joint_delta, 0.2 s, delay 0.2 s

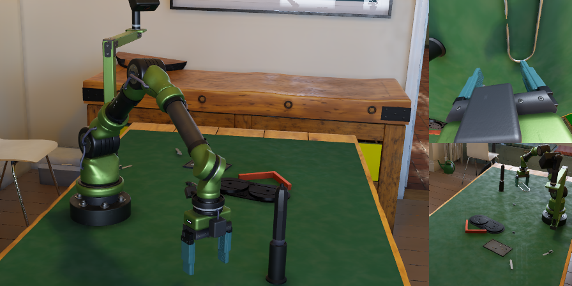R joints 41 41 -7 84 -12 66 -22, 347 -350 824, -1 1 -100, -71 -70 0, 84. Camera 495 -1532 1449, -11 95 -29, 99 12 3

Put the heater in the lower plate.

R558652485233471640438500
